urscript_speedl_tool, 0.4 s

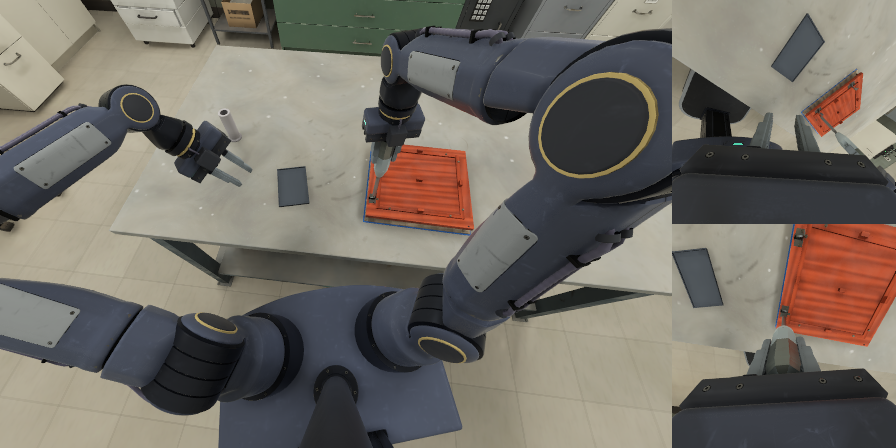R 112 456 411, -1 100 1, 99 1 14, 34. L -221 478 374, 52 85 8, 63 -44 64, 31. Base. Camera 689, 0 89 46, 100 0 0

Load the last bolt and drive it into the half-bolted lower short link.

speedl(in_tool([0.000, 0.000, 0.000, 0.00, 0.00, 0.00]), a=5) # right
rq_move(253) # right
speedl(in_tool([-0.019, -0.151, -0.176, 0.70, 0.29, 0.74]), a=5) # left
rq_move(171) # left
set_base([0.000, 0.000, 0.000])
